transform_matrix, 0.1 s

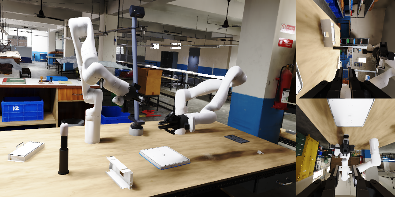R 428 -161 321, 0 90 -44, -100 -3 -4, 30. L 430 -62 198, 0 -99 -11, 0 -11 99, 13. Camera 1456 -725 551, -86 47 -18, 47 88 8
right matrix: 0.050 -0.999 -0.004 0.428 -0.436 -0.026 0.899 -0.161 -0.898 -0.043 -0.437 0.321; gripper: 0.030
left matrix: 1.000 0.005 -0.002 0.430 -0.002 -0.107 -0.994 -0.062 -0.005 0.994 -0.107 0.198; gripper: 0.013

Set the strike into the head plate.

right matrix: 0.000 -1.000 0.001 0.429 -0.420 0.001 0.908 -0.152 -0.908 0.000 -0.420 0.273; gripper: 0.000
left matrix: 1.000 0.003 -0.003 0.430 -0.002 -0.106 -0.994 -0.063 -0.004 0.994 -0.106 0.198
